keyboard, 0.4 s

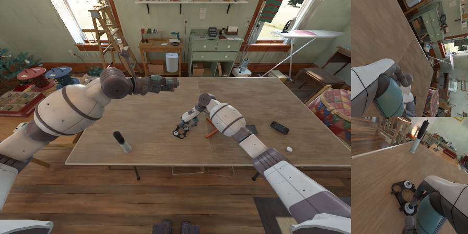R 97 715 502, 5 100 -5, -99 5 -12, 16, tips 24 33 133, 25 84 136, 9 55 93. L 16 298 438, 100 -1 -1, -1 -71 -71, 26, tips 24 -26 134, 25 -90 135, 9 -54 93. Base. Head 0 50. Camera 1492, 0 77 64, 100 0 0

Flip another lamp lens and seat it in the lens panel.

R> a1 r27 L> x1
